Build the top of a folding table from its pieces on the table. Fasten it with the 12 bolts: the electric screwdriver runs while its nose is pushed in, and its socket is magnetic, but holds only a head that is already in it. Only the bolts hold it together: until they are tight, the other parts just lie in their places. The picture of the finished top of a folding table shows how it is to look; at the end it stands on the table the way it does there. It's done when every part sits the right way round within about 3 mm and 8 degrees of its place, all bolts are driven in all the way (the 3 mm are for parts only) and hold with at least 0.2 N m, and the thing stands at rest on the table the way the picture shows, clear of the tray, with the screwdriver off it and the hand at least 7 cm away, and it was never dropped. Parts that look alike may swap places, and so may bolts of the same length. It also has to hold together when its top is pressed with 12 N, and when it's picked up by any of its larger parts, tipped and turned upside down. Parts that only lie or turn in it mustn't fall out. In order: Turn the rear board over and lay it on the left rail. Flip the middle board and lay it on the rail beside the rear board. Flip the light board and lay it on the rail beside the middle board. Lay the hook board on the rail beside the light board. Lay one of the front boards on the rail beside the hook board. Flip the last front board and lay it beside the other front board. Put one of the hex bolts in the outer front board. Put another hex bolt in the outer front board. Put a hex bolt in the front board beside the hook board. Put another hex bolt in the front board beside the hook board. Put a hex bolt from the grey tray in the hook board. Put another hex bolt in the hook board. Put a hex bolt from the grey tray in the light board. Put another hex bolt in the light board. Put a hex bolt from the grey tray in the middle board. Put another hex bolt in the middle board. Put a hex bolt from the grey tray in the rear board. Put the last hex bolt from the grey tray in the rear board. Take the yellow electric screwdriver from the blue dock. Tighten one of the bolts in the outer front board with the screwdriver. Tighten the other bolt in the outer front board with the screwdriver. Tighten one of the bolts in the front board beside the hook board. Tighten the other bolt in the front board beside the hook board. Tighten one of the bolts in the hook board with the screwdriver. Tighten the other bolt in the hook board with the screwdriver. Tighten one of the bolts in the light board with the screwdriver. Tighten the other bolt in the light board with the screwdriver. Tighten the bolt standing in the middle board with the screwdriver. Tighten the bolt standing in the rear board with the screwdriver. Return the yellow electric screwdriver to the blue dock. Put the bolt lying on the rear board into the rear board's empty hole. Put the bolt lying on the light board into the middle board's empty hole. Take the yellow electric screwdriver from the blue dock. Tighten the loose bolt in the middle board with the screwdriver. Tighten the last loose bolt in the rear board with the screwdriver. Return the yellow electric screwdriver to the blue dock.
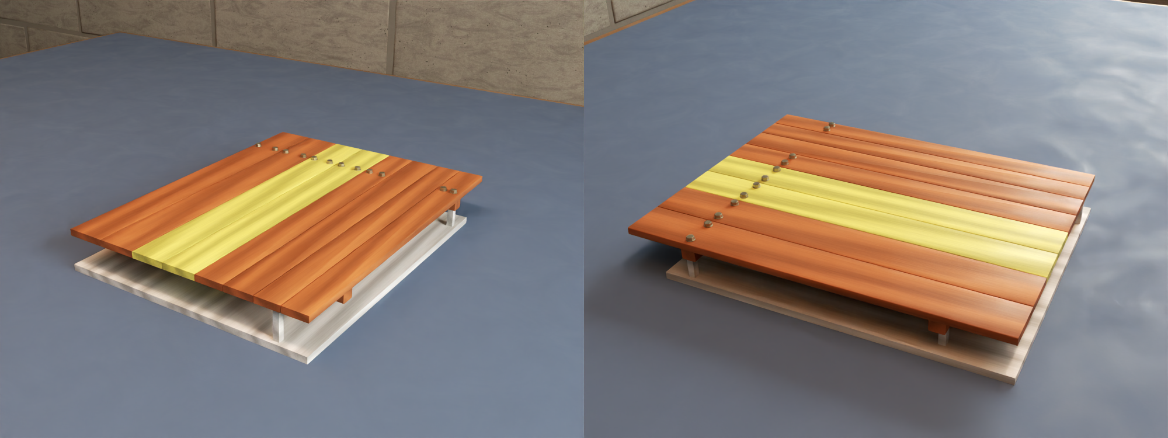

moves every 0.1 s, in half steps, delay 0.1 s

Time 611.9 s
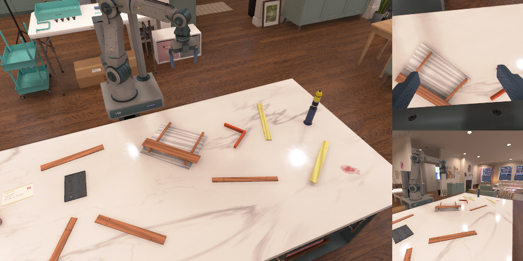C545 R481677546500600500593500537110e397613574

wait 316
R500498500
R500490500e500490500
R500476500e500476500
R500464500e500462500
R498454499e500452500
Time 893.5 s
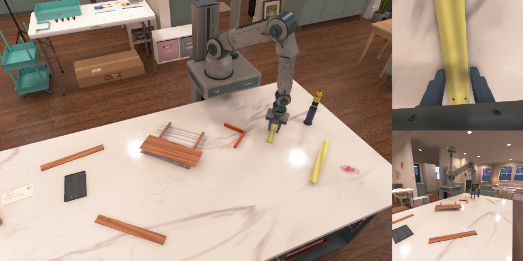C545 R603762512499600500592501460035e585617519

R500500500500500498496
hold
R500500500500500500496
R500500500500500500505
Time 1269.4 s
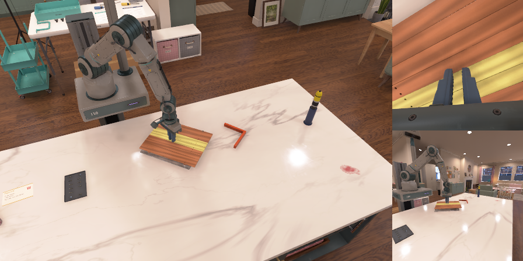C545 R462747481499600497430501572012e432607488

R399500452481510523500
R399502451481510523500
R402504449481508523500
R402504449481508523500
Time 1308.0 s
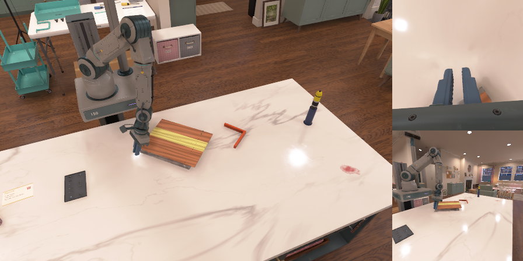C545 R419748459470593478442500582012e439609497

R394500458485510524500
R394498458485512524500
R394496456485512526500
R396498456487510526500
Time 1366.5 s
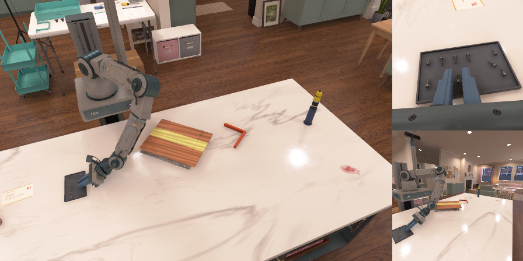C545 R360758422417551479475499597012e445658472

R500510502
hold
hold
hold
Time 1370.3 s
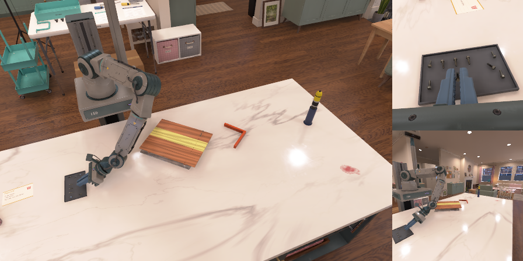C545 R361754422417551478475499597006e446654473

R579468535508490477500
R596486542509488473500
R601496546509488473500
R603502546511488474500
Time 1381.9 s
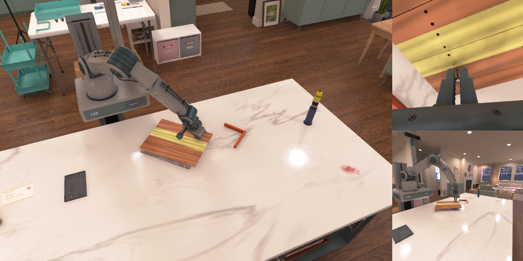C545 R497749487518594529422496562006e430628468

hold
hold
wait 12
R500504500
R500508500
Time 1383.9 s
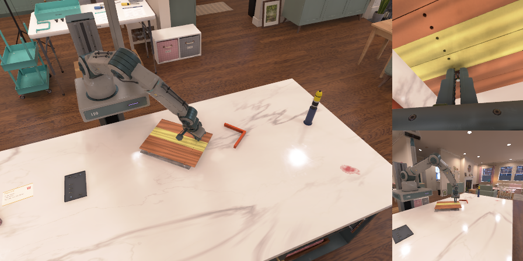C545 R497751487517594529422496562006e430629467

hold
hold
hold
hold
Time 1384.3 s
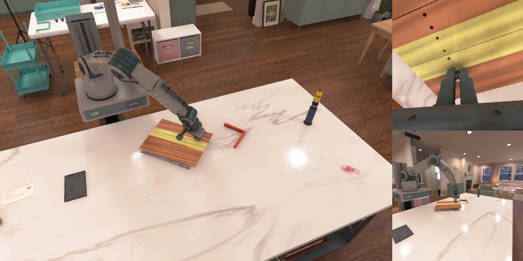C545 R497751487517594529422496562006e430629468

hold
hold
hold
hold
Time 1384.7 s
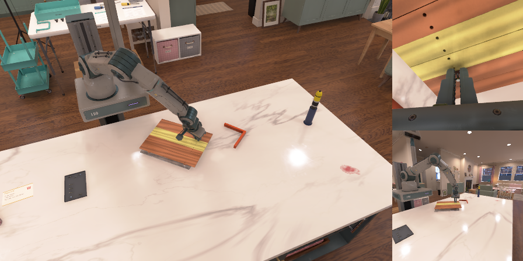C545 R497751487517594529422496562006e430629468

hold
hold
hold
hold
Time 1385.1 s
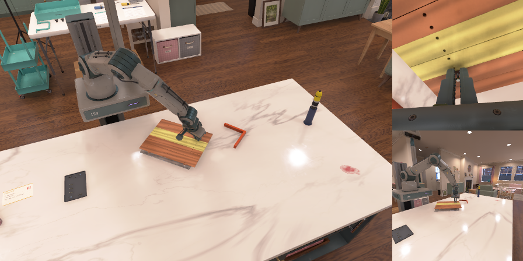C545 R497751487517594529422496562006e430629468

hold
hold
hold
hold
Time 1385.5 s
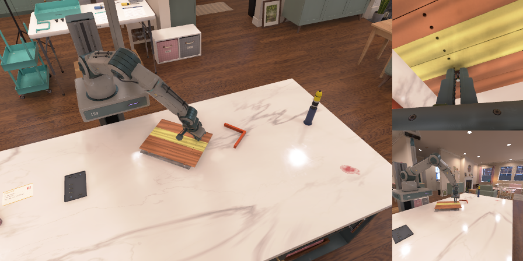C545 R497751487517594529422496562006e430629468

hold
hold
hold
hold
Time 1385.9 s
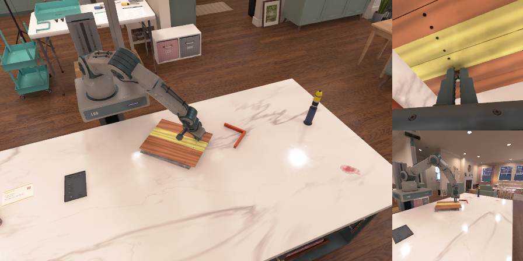C545 R497751487517594529422496562006e430629468

hold
hold
hold
hold
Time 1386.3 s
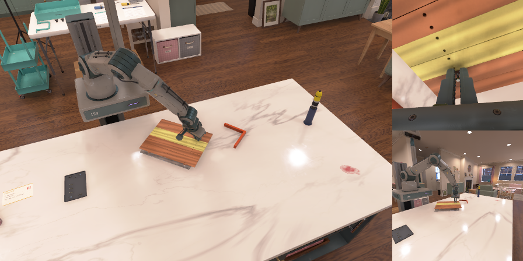C545 R497751487517594529422496562006e430629468

hold
hold
hold
hold
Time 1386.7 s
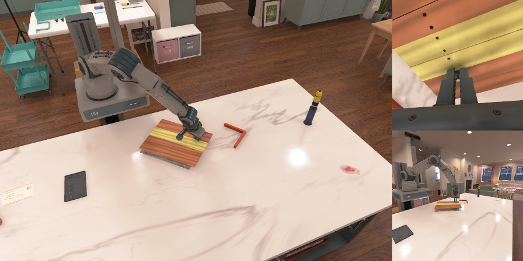C545 R497751487517594529422496562006e430629468

hold
hold
hold
R500500500500500500515
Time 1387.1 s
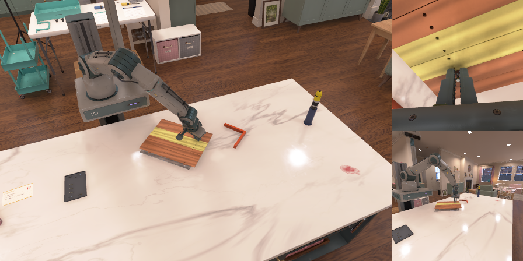C545 R497751487517594529422496562006e430629468

R500500500500500500506
hold
hold
R498498500
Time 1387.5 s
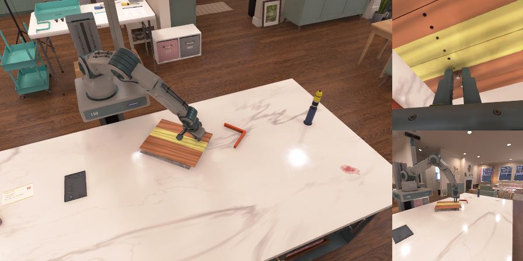C545 R497751487517594529422496562012e430629468

R496488499
R491474496498500502500
R464472485493500507500
R430480473486500512500
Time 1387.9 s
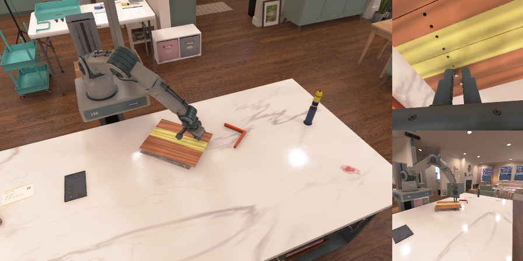C545 R496749487517594528422496562012e429626468

R407492464481500515500
R397500462478500518500
R395504462476500518500
R394504460476500518500
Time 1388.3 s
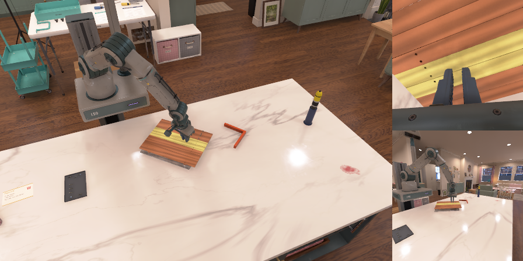C545 R479746480508598516422496563012e426615474

R391504461476500518500
R389504461476500520500
R391500463476500520500
R393498464476500520500
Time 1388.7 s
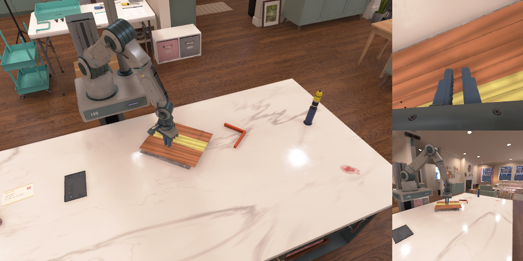C545 R457747472495600499423497563012e428608483

R396500460476500518500
R398506458476500518500
R394506458478500520500
R392504459478498520500
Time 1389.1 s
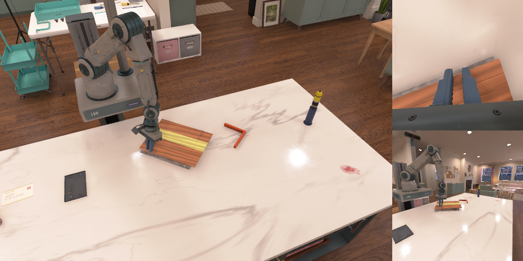C545 R435748464483597483423498564012e434606494

R392500459476498520500
R394496460474500520500
R393496462474500520500
R393498464476498518500
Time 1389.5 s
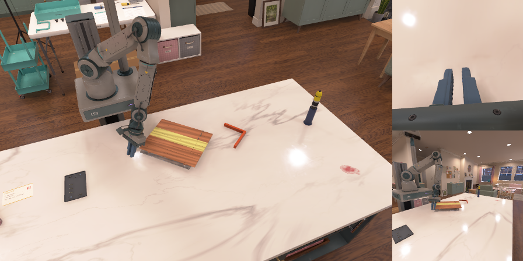C545 R412748456470590468424497564012e449616508

R391500463476498518500
R389498463476498520500
R389496461476498520500
R390494459476498520500
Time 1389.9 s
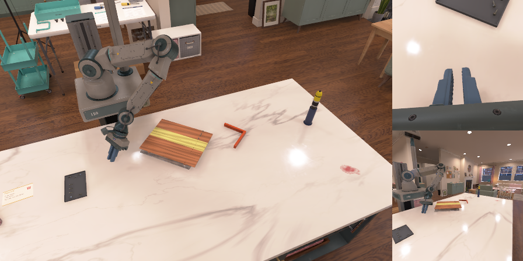C545 R390747448459579454423498564012e464645520

R392496459476500518500
R391498461476500518500
R395500464476498518500
R403502465478498518500
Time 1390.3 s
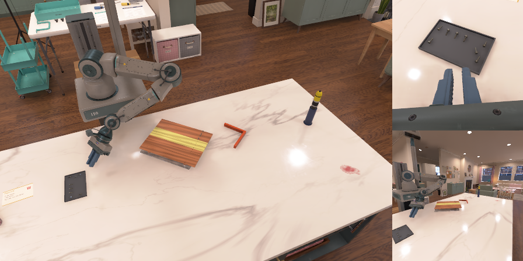C545 R367747440450564442423499564012e466680520

R426514474483500513500e462610485
R452528483488500508500e470566484
R477538492e484532489
R490538498e491514492
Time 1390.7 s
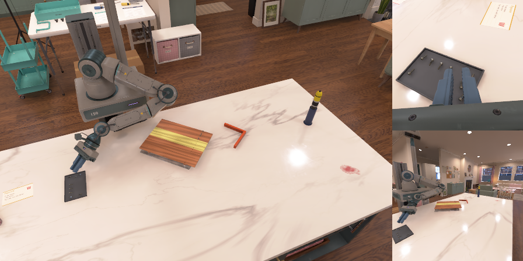C545 R351749434445552434423500564012e458704516

R498526500500500502500e497504495
hold
hold
hold
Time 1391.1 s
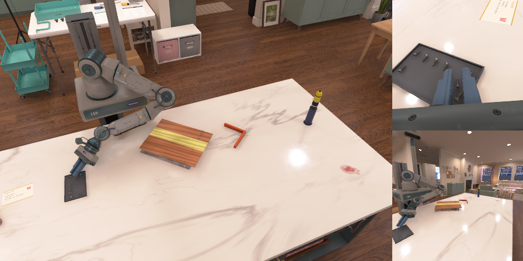C545 R350755434444550434423499564012e457706515

hold
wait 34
R502504500
R502510500500502500500
R502512500
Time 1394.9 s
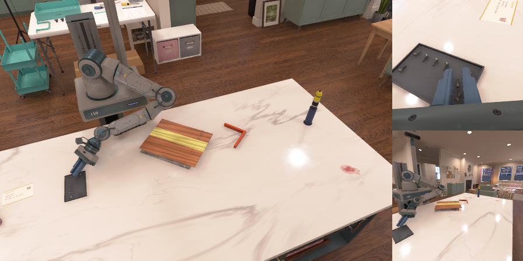C545 R350755434444550434423499564012e457706515

R502512500
R502512500500502500500
R502512500
R502510500
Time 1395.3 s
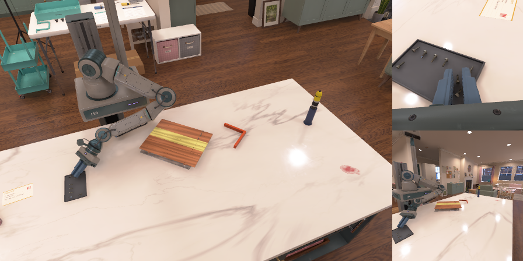C545 R351758434444550434424499565012e457706516

R500508500
R500508498e500498492
R500506498
hold
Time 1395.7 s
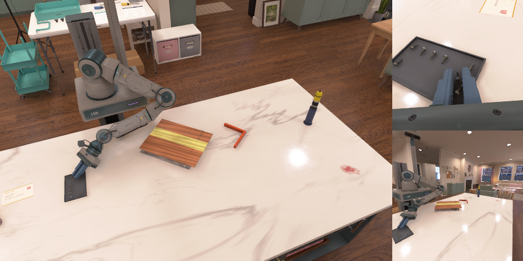C545 R351759434443550435424499565012e457707516

R500504500
hold
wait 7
R500504500502500498488
hold
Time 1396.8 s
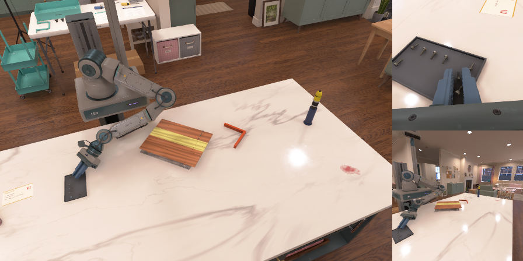C545 R351759434443550435424499565012e457707516

hold
hold
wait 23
R500498500
R500484500
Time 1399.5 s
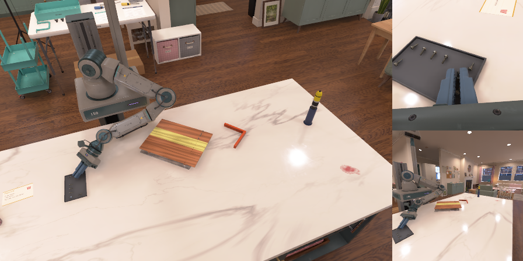C545 R351759434443550435424499565006e457706515

R504464501
R518446503503498496500
R537442511507498493500
R565458522514498488500
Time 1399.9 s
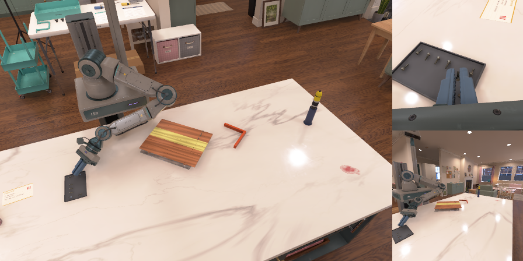C545 R352753434444552435424499565006e460700513

R590478531519496483500
R605492536522494482500
R609498535524494480500
R609500535524496480500
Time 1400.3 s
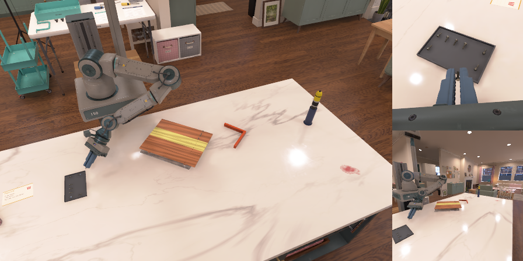C545 R370747440452565441422500562006e466672516

R607502535524496480500
R607502535526494480500
R607500536526494480500
R609500535526496480500
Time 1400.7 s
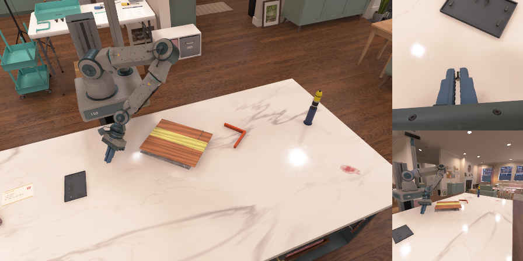C545 R392747448464580452419500559006e462640517

R609500537526496480500
R607498535526496480500
R605498536526496482500
R607500536526496482500
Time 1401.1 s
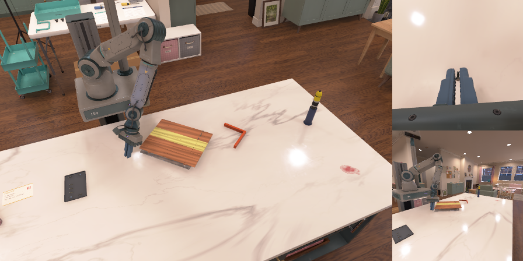C545 R415747455477591467418500557006e449615509

R609500537526494480500
R609498537526494480500
R609496537526496480500
R609494537528496483500
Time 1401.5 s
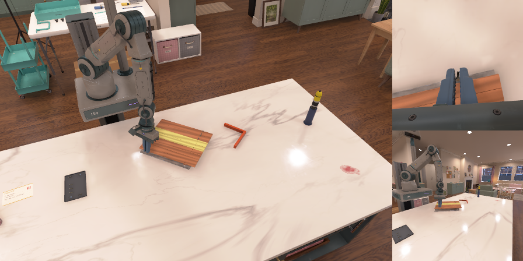C545 R437746463490598482415501553006e433604495

R611494539528496481500
R609498539528496481500
R608500541528496483500
R610500543528496483500
